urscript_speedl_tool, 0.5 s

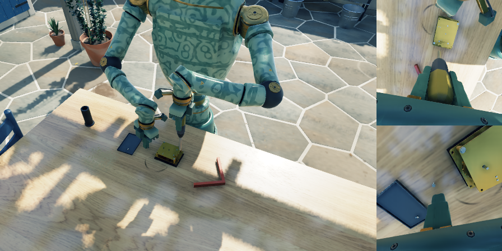R -160 938 769, -8 99 -8, 72 0 -70, 0. L -4 733 705, -2 100 1, 40 0 91, 31. Base. Camera 983, 2 72 69, 100 -3 0

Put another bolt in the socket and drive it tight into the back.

speedl(in_tool([0.002, -0.001, 0.013, 0.00, -0.01, 0.00]), a=5) # right
rq_move(255) # right
speedl(in_tool([0.000, 0.000, 0.000, 0.00, 0.00, 0.00]), a=5) # left
rq_move(255) # left
set_base([0.000, 0.000, 0.000])
